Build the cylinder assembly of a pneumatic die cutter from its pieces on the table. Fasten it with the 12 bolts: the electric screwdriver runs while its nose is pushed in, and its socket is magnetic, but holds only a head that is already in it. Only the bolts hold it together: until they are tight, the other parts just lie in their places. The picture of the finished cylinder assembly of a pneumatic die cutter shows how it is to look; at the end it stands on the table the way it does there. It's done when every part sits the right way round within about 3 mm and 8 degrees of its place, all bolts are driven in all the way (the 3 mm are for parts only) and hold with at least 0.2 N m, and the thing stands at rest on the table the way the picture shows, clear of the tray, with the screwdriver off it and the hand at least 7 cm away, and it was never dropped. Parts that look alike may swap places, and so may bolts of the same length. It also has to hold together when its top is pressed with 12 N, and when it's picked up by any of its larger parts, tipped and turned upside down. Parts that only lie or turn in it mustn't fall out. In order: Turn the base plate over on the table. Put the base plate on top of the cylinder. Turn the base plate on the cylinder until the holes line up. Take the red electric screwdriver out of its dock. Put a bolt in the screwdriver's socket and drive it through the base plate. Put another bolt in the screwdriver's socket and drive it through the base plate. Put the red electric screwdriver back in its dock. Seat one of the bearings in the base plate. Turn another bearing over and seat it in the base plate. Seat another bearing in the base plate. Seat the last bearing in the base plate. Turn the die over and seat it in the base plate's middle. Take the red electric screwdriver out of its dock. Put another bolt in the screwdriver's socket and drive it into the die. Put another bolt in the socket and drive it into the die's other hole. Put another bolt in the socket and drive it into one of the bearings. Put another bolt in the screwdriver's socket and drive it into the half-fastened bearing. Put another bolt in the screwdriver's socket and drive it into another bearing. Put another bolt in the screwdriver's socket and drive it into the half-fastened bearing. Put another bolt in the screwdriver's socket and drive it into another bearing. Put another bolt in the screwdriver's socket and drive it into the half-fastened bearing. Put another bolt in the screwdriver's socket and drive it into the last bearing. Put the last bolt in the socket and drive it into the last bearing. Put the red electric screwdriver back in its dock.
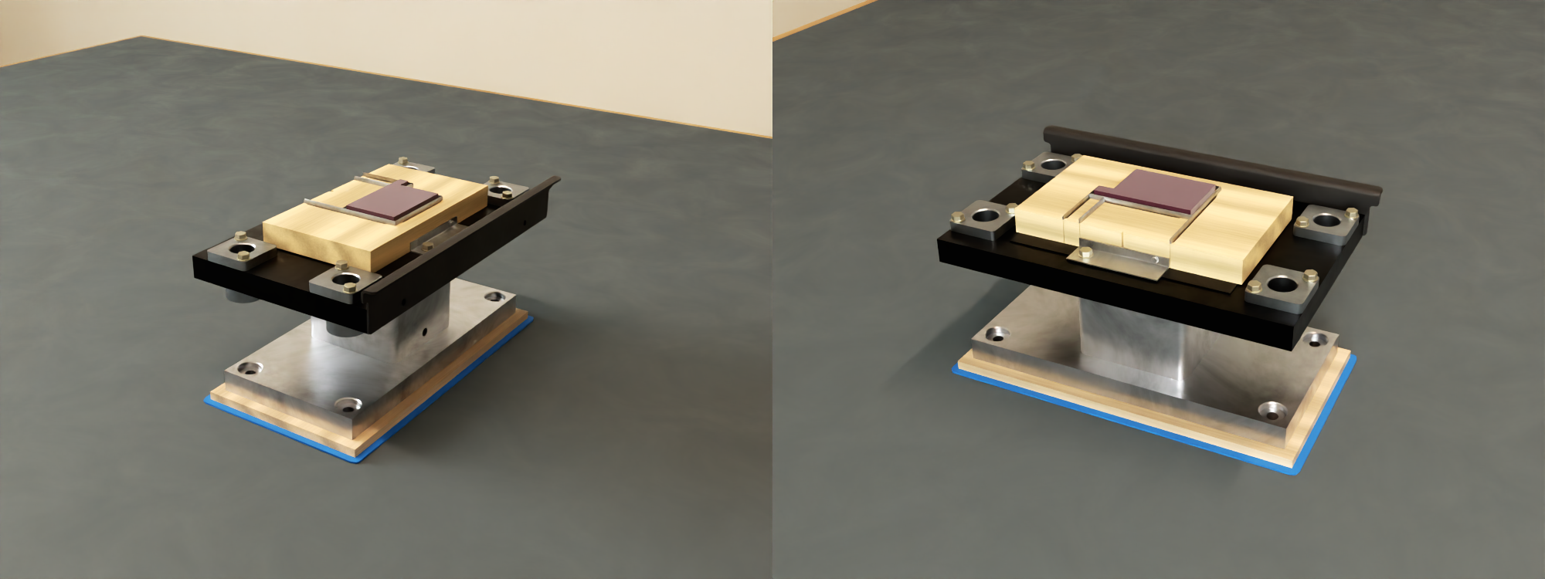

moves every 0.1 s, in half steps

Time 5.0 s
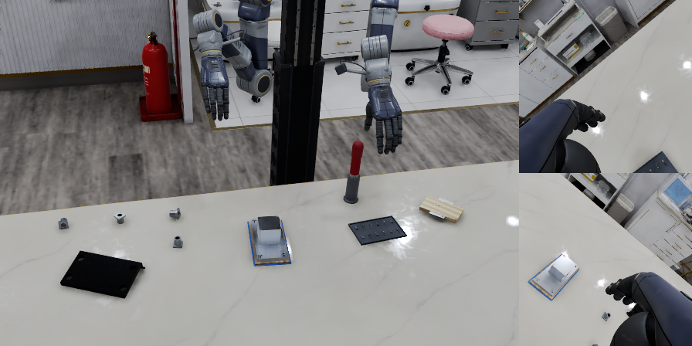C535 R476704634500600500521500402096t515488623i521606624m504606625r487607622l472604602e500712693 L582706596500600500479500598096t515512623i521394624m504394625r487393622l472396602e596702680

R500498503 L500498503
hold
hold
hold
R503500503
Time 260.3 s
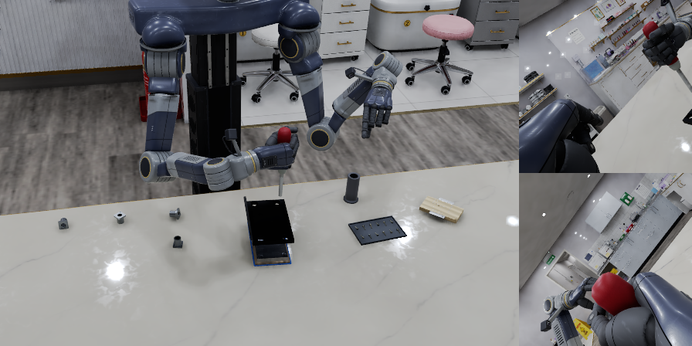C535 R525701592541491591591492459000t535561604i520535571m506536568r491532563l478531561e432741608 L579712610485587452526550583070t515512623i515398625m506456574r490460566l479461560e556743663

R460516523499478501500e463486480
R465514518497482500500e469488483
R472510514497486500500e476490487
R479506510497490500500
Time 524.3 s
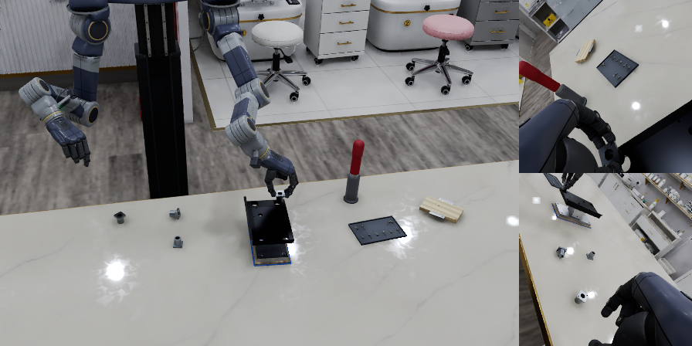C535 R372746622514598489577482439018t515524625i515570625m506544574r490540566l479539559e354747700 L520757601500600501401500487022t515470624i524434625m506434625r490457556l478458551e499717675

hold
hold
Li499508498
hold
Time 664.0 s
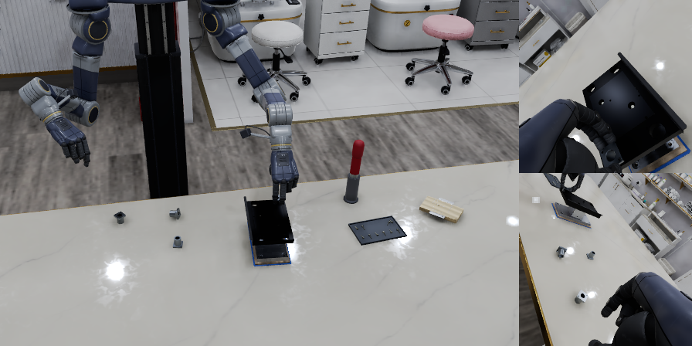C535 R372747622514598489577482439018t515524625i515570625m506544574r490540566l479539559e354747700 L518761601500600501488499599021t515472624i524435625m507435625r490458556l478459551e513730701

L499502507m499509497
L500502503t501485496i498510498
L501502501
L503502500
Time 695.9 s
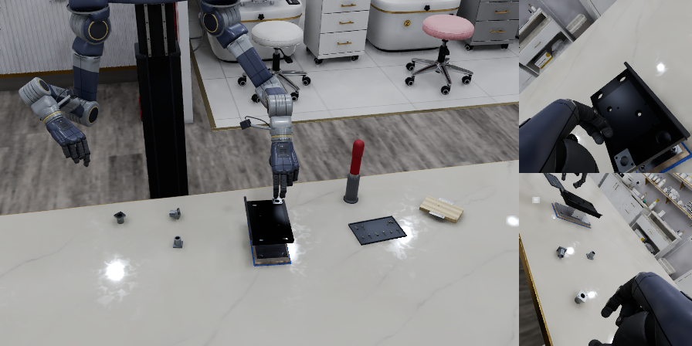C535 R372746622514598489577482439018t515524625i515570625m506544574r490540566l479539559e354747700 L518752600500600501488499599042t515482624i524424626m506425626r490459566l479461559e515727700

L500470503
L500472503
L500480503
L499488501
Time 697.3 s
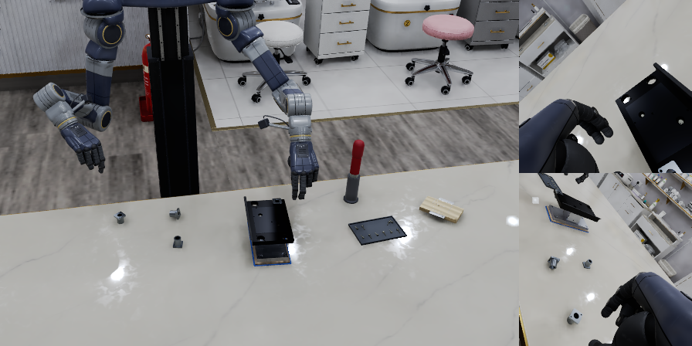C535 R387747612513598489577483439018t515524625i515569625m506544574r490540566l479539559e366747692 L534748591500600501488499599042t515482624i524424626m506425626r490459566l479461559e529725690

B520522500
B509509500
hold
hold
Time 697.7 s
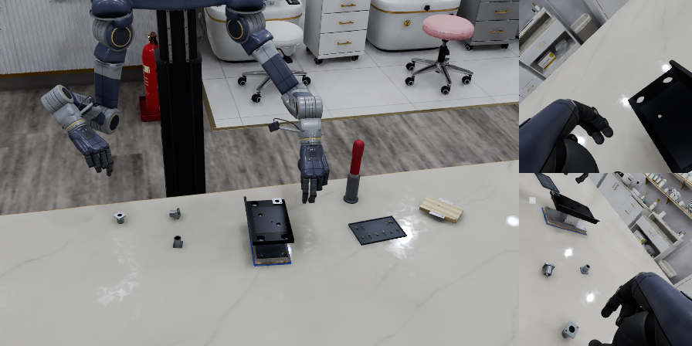C535 R390746610514598489577482439018t515524625i515569625m506544574r490540566l479539559e373747688 L537747588500600501488499599042t515482624i524424626m506425626r490459566l479461559e536725686

hold
hold
hold
hold
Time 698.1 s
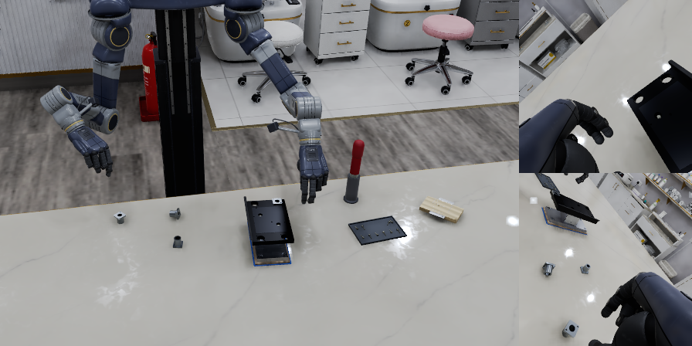C535 R391747610514598489577483439018t515524625i515569625m506544574r490540566l479539559e373747688 L537748588500600501488499599042t515482624i524424626m506425626r490459566l479461559e535725686

hold
hold
hold
hold
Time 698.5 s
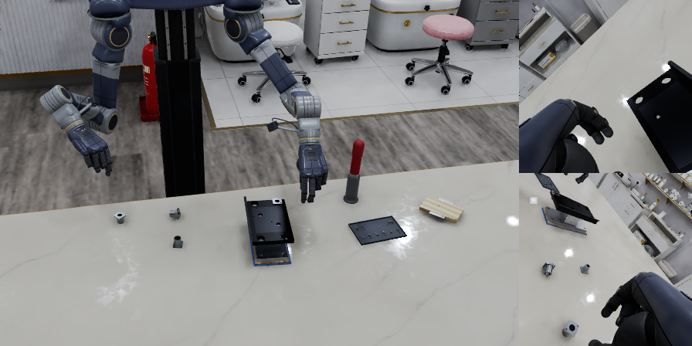C535 R391746610514598489577482439018t515524625i515569625m506544574r490540566l479539559e373747688 L537747588500600501488499599042t515482624i524424626m506425626r490459566l479461559e535725686

hold
hold
hold
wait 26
Rt500496501i501506502m499500506
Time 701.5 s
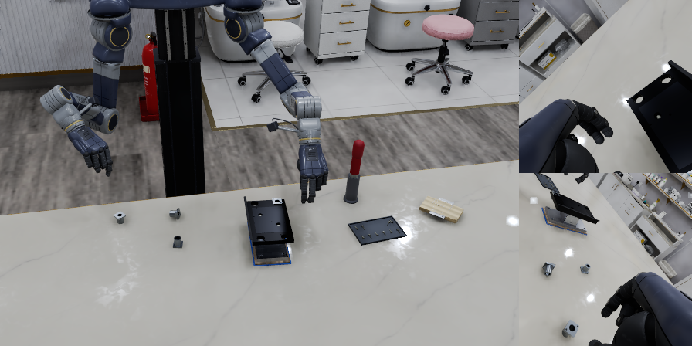C535 R391746610514598489577482439018t515524625i515570625m506544574r490540566l479539559e373747688 L537747588500600501488499599042t515482624i524424626m506425626r490459566l479461559e535725686

Rt500484502i503518502m499503523
Rt500472500i505528500m499525543
Rt500470497i506528497m500551543
Rt500479496i506518497m501558525
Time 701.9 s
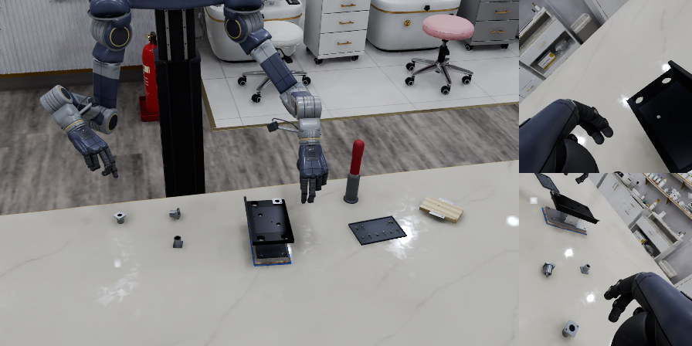C535 R391746610514598489577482439080t515495624i521601625m505579624r490540566l479539559e373747688 L537747588500600501488499599042t515482624i524424626m506425626r490459566l479461559e535725686

Rm502535506
Ri502503499m501517499
hold
hold
hold
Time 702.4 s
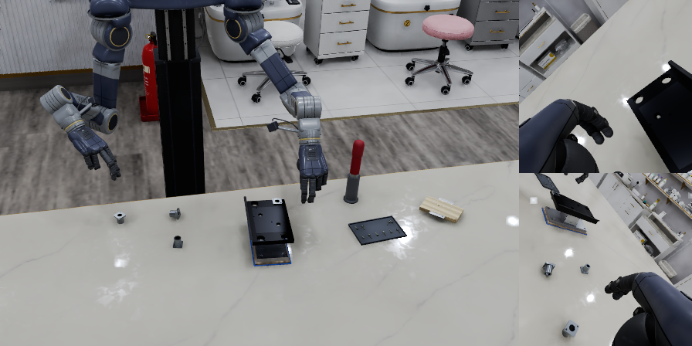C535 R391746610514598489577482439096t515488623i524606624m506606625r490540566l479539559e373747688 L537747588500600501488499599042t515482624i524424626m506425626r490459566l479461559e535725686

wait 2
R503500500t500514502i500488502m500491501
R510502496500502500500t500519502i500483502m500487501
R523508489501506501500m500488500
R540516480503510503500t500512500i500490500m500489500
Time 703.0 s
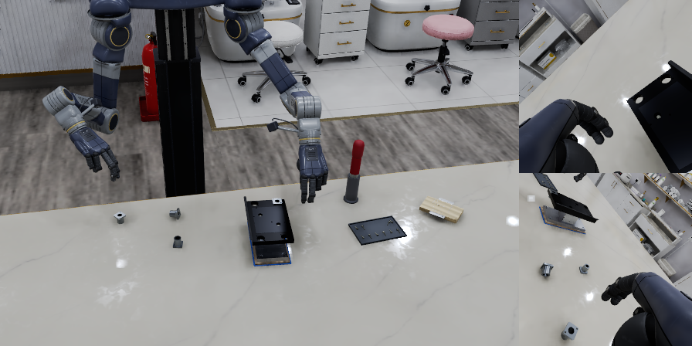C535 R393747608513599489576483437073t515505625i523591626m506594626r490540566l479539559e373747688 L537747588500600501488499599042t515482624i524424626m506425626r490459566l479461559e535725686

R555522470503514503500t500512500i500491500m500489500
R569524462504516504500t500513500i500490500m500488500
R576526458504518504500i500490500m500488500
R575526456503518506500t500502500i500495500m500489500
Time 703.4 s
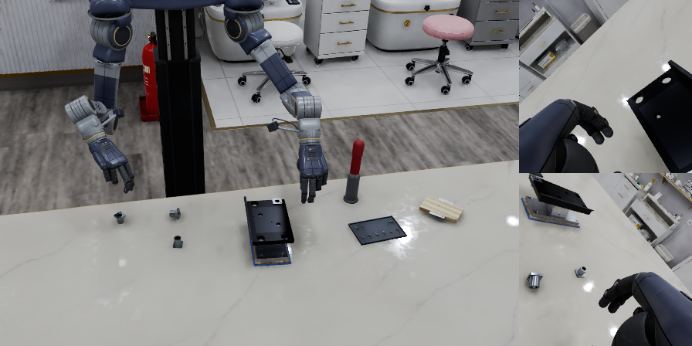C535 R407753600509599492569488428046t515518625i523579626m506580626r490540566l479539559e374747685 L537747588500600501488499599042t515482624i524424626m506425626r490459566l479461559e535725686

R574526458501518504500t500502500i500494500m500495500
R574528458503520503500t500500499i500497499m500499499
R575530456504520504500t501507499i500494499m500498499r500500498l500500499
R578528451504520504500t501513497i500492498m500494498r500500497l500500497
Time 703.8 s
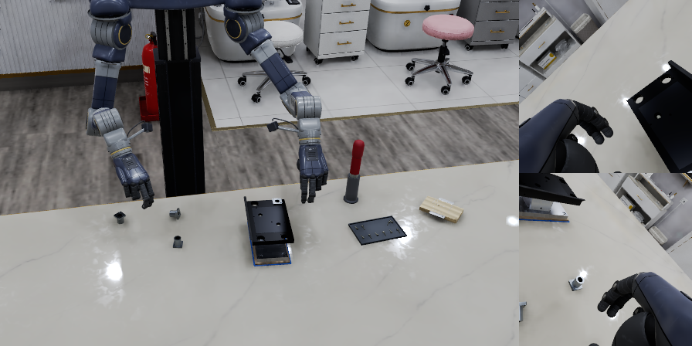C535 R423760591504600495558493419038t515521624i523573625m506575625r490540566l479539559e375745676 L537747588500600501488499599042t515482624i524424626m506425626r490459566l479461559e535725686

R579526449503518503500t501516497i499492499m500492498r500500497l501500497
R575526451504518501500t500495501i500503501m500501501r500500502l500500502
R568524455504518501500r500500502l500500502
R559520463503516503500t499489502
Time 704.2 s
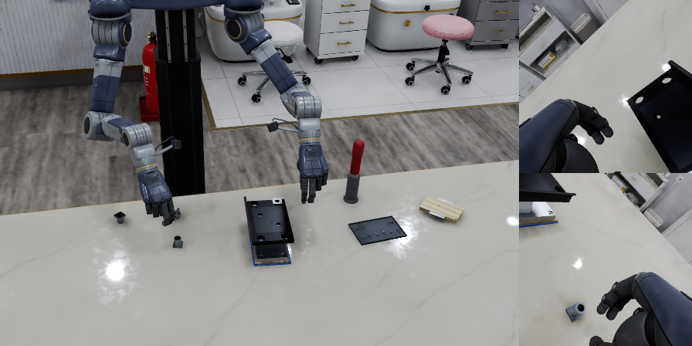C535 R440766580501600499547499412032t516524624i523571625m506572625r490540565l479539559e379740661 L537747588500600501488499599042t515482624i524424626m506425626r490459566l479461559e535725686

R548516472501514501500r500500501l500500501
R533510482500510500500
R518504490
R507502499500502500500
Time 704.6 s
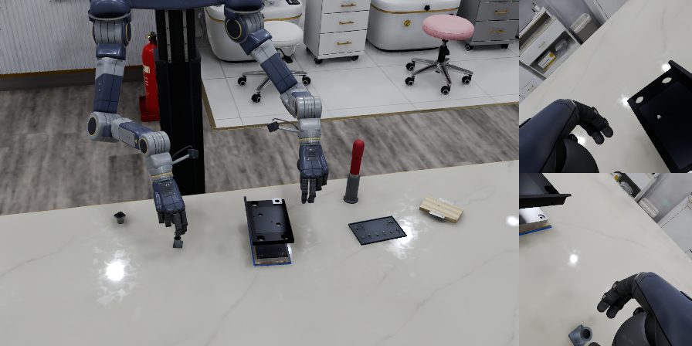C535 R448769575500600500541500409038t515521624i523573626m506573625r490540566l479539560e384736655 L537747588500600501488499599042t515482624i524424626m506425626r490459566l479461559e535725686

hold
hold
hold
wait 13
R499502501
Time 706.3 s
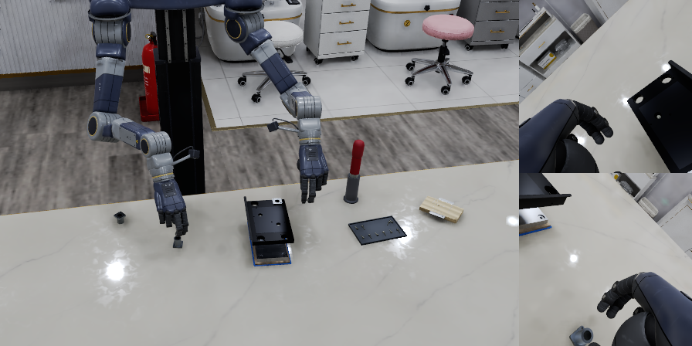C535 R448769575500600500541500409038t515521624i523573626m506573625r490540566l479539560e384736655 L537747588500600501488499599042t515482624i524424626m506425626r490459566l479461559e535725686

R497506503
R497516503
R497524503e494502503
R497532503499500499500
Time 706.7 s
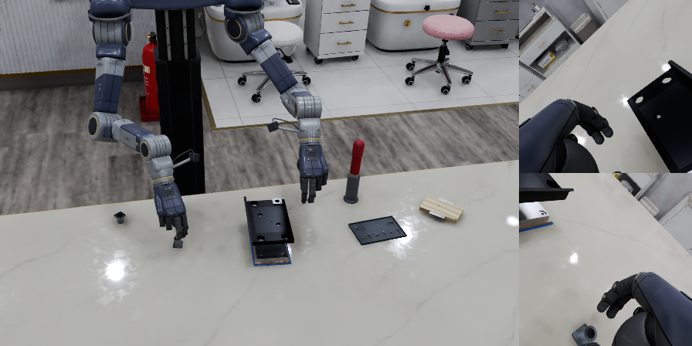C535 R448772576500600500541500409038t515521624i523573626m506573625r490540566l479539560e384737655 L537747588500600501488499599042t515482624i524424626m506425626r490459566l479461559e535725686

R496536504
R496536504
R497526503
R497518503
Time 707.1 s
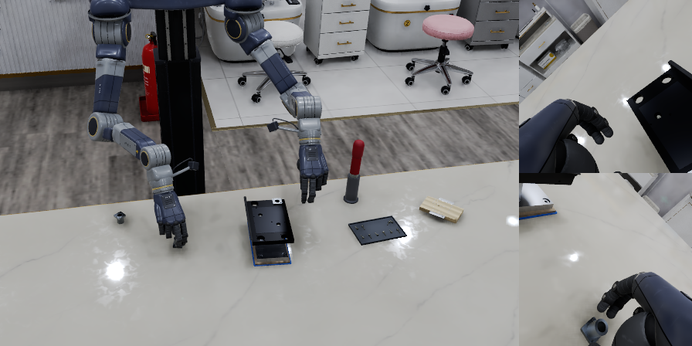C535 R447780576501600500540500409038t515521624i523573626m506573625r490540566l479539560e384738658 L537747588500600501488499599042t515482624i524424626m506425626r490459566l479461559e535725686

R497510503
hold
R499500501
Rt500504500i500496500m500496500
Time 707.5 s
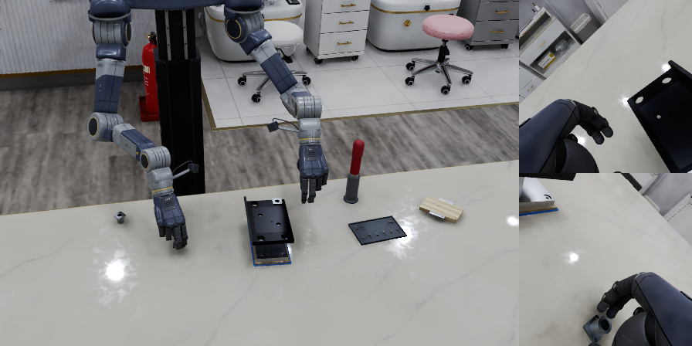C535 R447781576501600500540500409038t515521624i523573626m506573625r490540566l479539560e384739658 L537747588500600501488499599042t515482624i524424626m506425626r490459566l479461559e535725686

Rt500505500i500494500m500495500
Rt500505500i500494500m500495500
Rt500504500i500494500m500495500
Rt500504500i500494500m500495500
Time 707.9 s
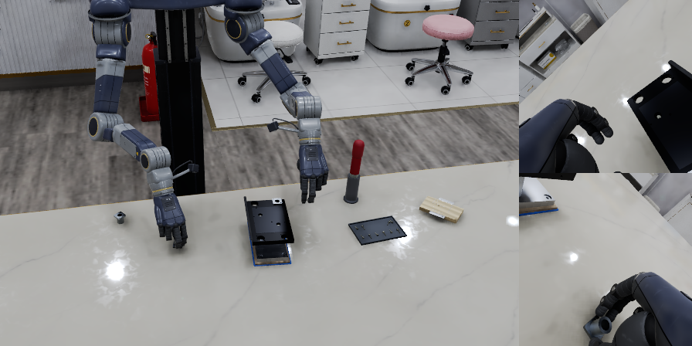C535 R447781576501600500540500409025t515526624i523565626m506567625r490540566l479539560e384739658 L537747588500600501488499599042t515482624i524424626m506425626r490459566l479461559e535725686

Ri500494500m500495500
Rt500504500i500494500m500495500
Rt500504500i500493499m500495500
Rt500504500i500493499m500495500
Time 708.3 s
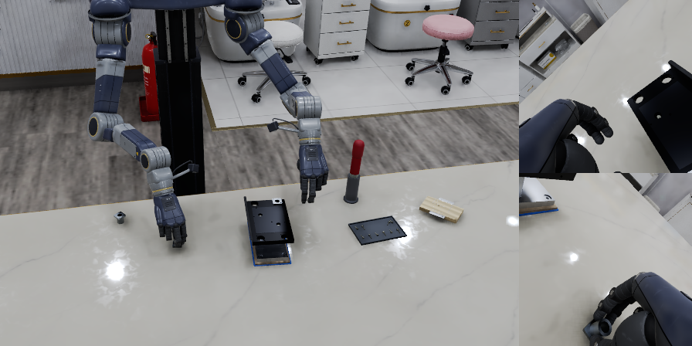C535 R447781576501600500540500409015t515530625i524559626m506561626r490540566l479539560e384739658 L537747588500600501488499599042t515482624i524424626m506425626r490459566l479461559e535725686

Rt500499500i500499500m500494500
Rt500506499i499497499m500498499r500500499l500500499
Rt501514496i499494498m500496497r500500497l500500497
Rt502520494i498491497m499494496l501500497
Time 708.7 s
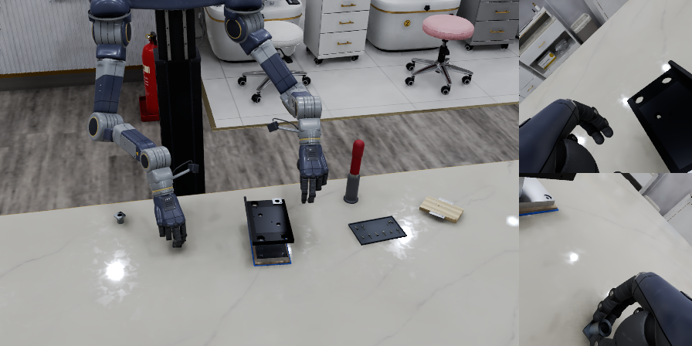C535 R447781576501600500540500409013t515531624i524558626m506560625r490540564l479539558e384739658 L537747588500600501488499599042t515482624i524424626m506425626r490459566l479461559e535725686

Rt502518494r500500497
Rt502518494i498490496m499491496r500500497l501501497
Rm500491496r500500497
Rt502517495r500500497l500500498
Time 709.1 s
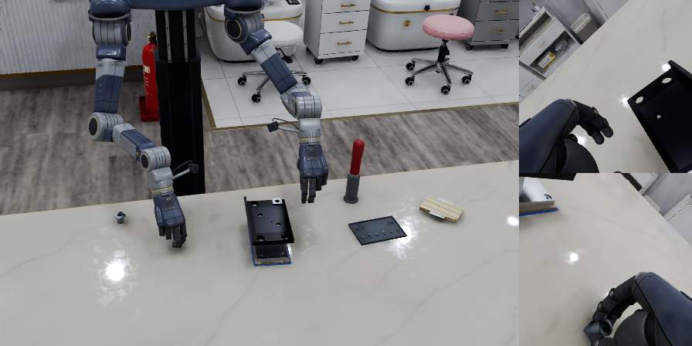C535 R447781576501600500540500409012t515532624i524557625m506559625r490540561l479540555e384739658 L537747588500600501488499599042t515482624i524424626m506425626r490459566l479461559e535725686

Ri498491497r500500497l500500498
Rl500500498
R499498501r500501497
Rl500501498
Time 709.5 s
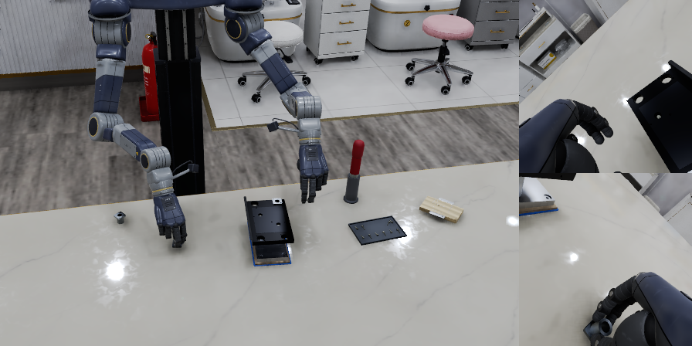C535 R447781576501600500540500409012t515532624i524557626m506559625r490540558l479540552e384739658 L537747588500600501488499599042t515482624i524424626m506425626r490459566l479461559e535725686

hold
Rr499501499
Rl500501500
Rr499502499
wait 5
Ri498490496
hold
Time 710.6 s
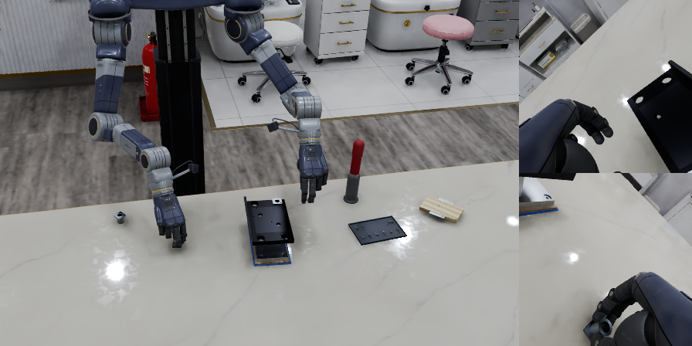C535 R447781576501600500540500409012t515532624i525557625m506559625r490543556l478542551e384739658 L537747588500600501488499599042t515482624i524424626m506425626r490459566l479461559e535725686

Rt503517494
hold
Rt503518494i497491497
hold
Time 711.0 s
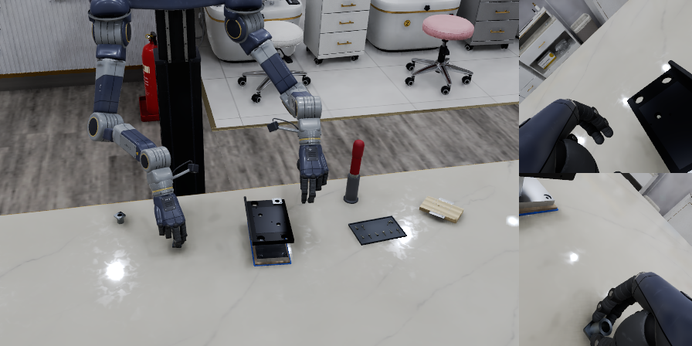C535 R447781576501600500540500409012t515532624i525557626m506559625r490543556l478542551e384739658 L537747588500600501488499599042t515482624i524424626m506425626r490459566l479461559e535725686

hold
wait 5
Lt500499500i500502500m500501500
R499494501 L496496507501500504500t500496500m500502500
R497488503 L490496516503498508500t501490499i500505500m500505499r500500498l500500498
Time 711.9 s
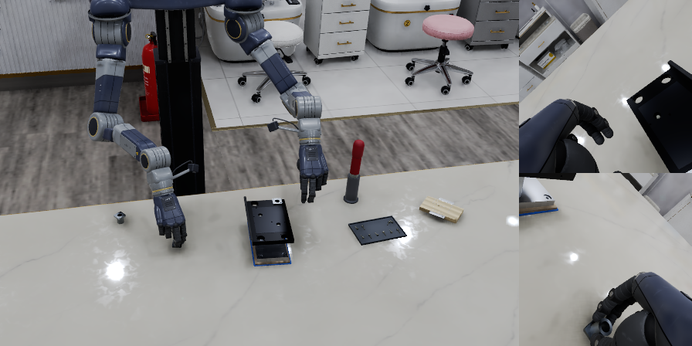C535 R447781576501600500540500409012t515532624i524557626m506559625r490543556l478542551e384738658 L537747589499600502488498599040t515481624i523426626m506426625r490459566l479461559e536725686

R499480504 L483492531506496520500t500499500i500501500m500501500r500501500l500500501
R500472506500500497500 L473490547510494533500t500503500m500499500r500500501
R499466513497494492500 L465488558511492542500i500498500
R499462521494488483500 L457488565514490548500
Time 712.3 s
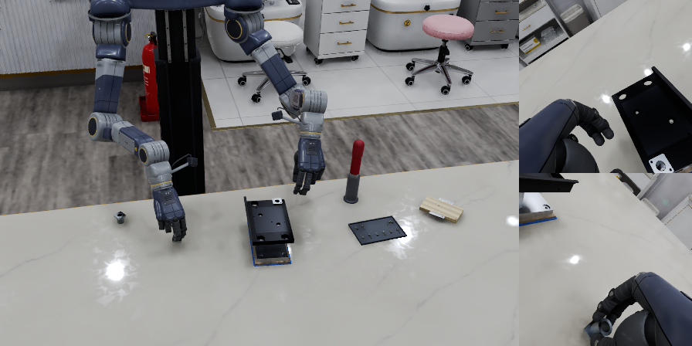C535 R447776577504600499542498409012t515532624i524557626m506559625r490543556l478542551e383739659 L531746598477597507485490598038t515480624i524427626m506427625r490460566l479461560e534728689

R497464534489482472500 L453488569515490550500
R496468547483476463500 L450488569517490551500
R496472552482472459500t502517495 L449494565517488554500
R497474551483472458500 L446500556515488555500e472530531
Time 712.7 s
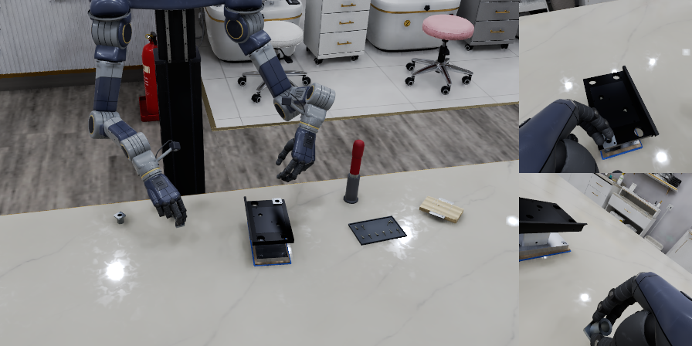C535 R448768586529595491553476419012t515532624i524557626m506559625r490543556l478542551e379746675 L519743612442580514484473595039t515480624i524426626m506426625r490460566l478461560e530735696

R498474552483472458500 L445510541514488554500
R501472555482470456500 L446520523514486551500
R500472554483470455500 L446528514514484551500
R498474552482470456500 L443530511513484550500
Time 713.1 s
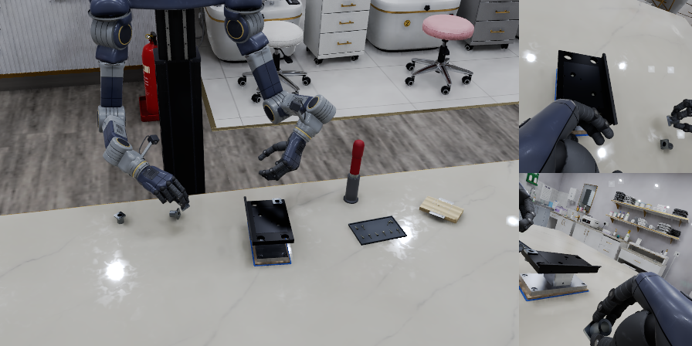C535 R449762597560579489556448436012t515532624i524557626m506559625r490543556l478542551e381749691 L507746618414550512488457590039t515480624i524426626m506426625r490460566l478461560e521741702

R500478551482468456500m500492497 L439534510513484550500
R500482551482468453500 L436536510513484550500
R501482552482468453500 L435538508513484550500
R503480554482468453500 L434538510511482551500
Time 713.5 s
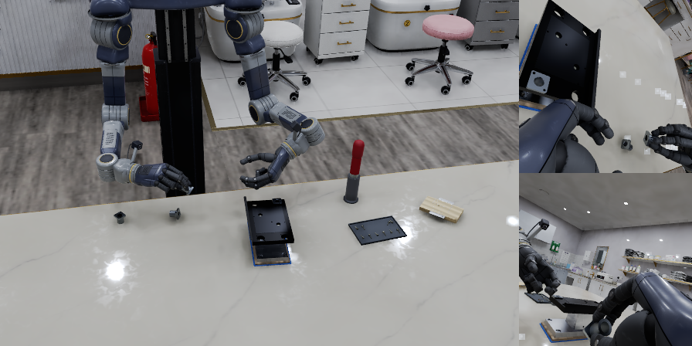C535 R450757608585553495546422457012t515532624i524557626m506559625r490543556l478542551e383749694 L492752620401513504496446584039t515480624i524426626m506426625r490460566l478461560e508747709

R504480550483470458500 L436534513511482548500
R504482541485476465500i497490496 L439528513511486542500
R503486531487482473500 L443518508508490534500
R501492524493486482500i498490496 L446508503506492523500
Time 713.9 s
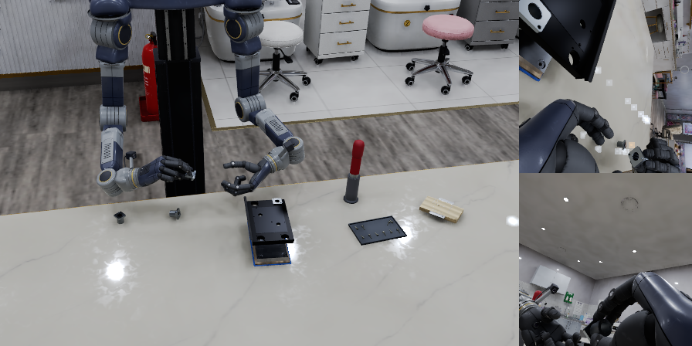C535 R451752617596529506529408474012t515531624i523557626m506559625r490543556l478542551e382749691 L479757621402481493506440580039t515480624i524426626m506426625r490460566l478461560e496749717

R500496514496490490500 L451500498504494513500
R500498506499496496500t502518494 L456492498
L466490500499500501500
L477492500
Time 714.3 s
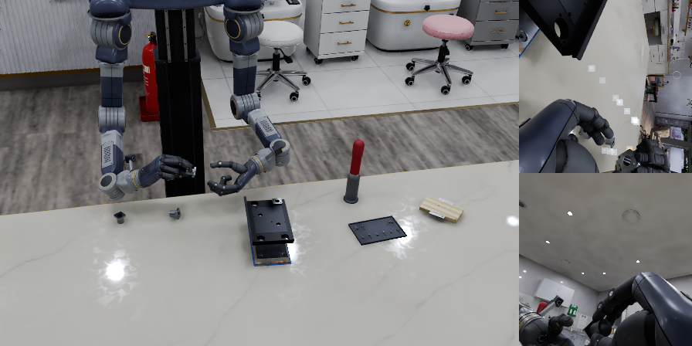C535 R451751619597524509526406477011t515531624i524557625m506559625r490543556l478542551e381749689 L470756621404475490508439579039t515480624i524426626m506426625r490460566l478461560e492749720

L489494500
hold
hold
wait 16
Rt503518494
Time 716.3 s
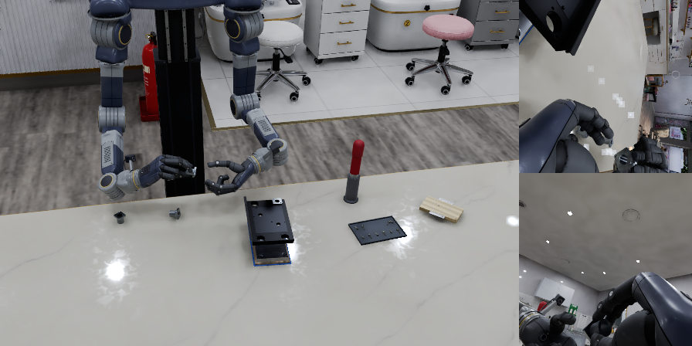C535 R451751619597524509526406477011t515531624i524557625m506559625r490543556l478542551e381749689 L469755620404475491508439579039t515480624i524426626m506426625r490460566l478461560e492749720

L496498501
L492498500
L483496500499500501500
L476494501497502503500
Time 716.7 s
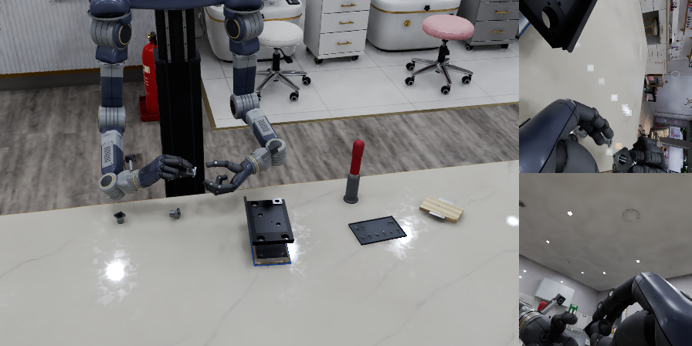C535 R451751619597524509526406477011t516532624i524557626m506559625r490543556l478542551e381749689 L467755620404475491508439579039t515480624i524426626m506426625r490460566l478461560e492749721

L472492500497502503500
L470494499497500503500
L475494500
L480494503
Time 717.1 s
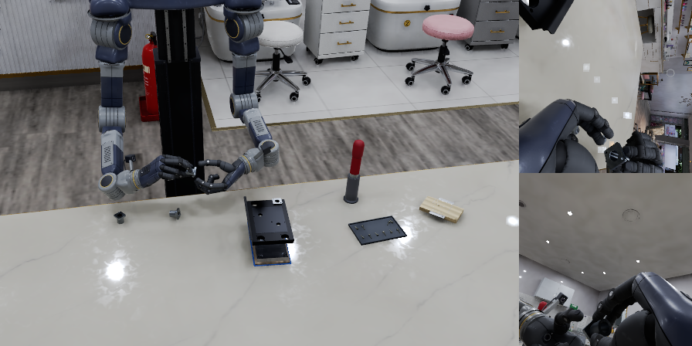C535 R451751619597524509526406477011t516532624i524557626m506559625r490543556l478542551e381749689 L461754620404473492510441580039t515480624i524426626m506426625r490460566l478461560e491749721

L486496503
L492498503
Rt502518494
hold
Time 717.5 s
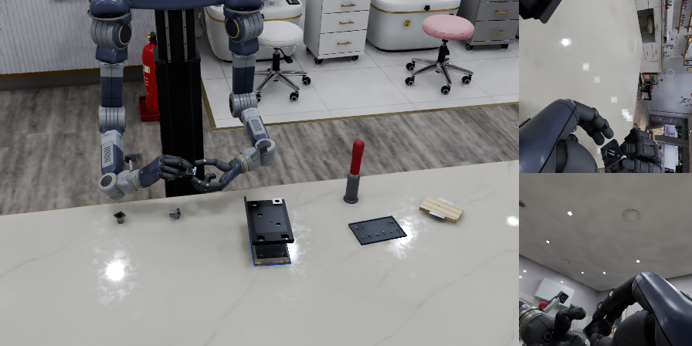C535 R451751619597524509526406477011t515532624i524557626m506559625r490543556l478542551e381749689 L459753620404473492510441580039t515480624i524426626m506426625r490460566l478461560e491749722

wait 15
L499498501
L497498500500502503500
L496500499
Rm500492496 L496500499
